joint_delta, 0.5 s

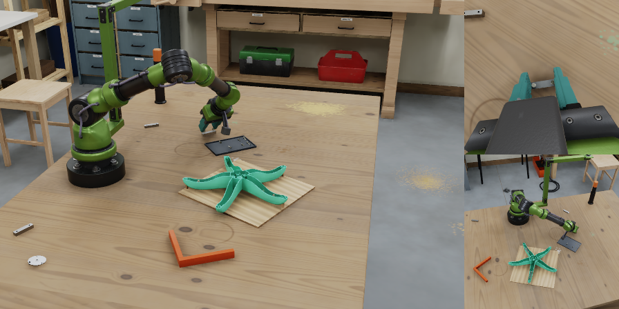R joints 6 60 59 103 -22 51 -105, 245 356 40, -47 48 -74, 71 71 0, 39. Camera 789 -1380 809, -23 87 -44, 97 25 -1

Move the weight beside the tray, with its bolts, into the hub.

R585411545561572443583496
